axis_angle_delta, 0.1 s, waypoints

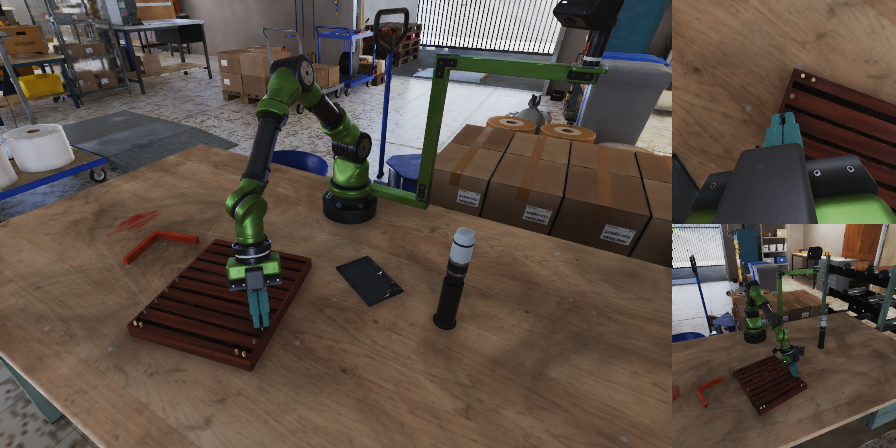R 524 92 54, 25 23 -94, 68 -73 0, 6. Camera 871 459 586, -72 -42 -54, -51 86 1

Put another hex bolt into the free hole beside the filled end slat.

position: -0.1 0.0 -0.4; rotation: -0.91 -0.30 0.29 0.1; gripper: 0.0
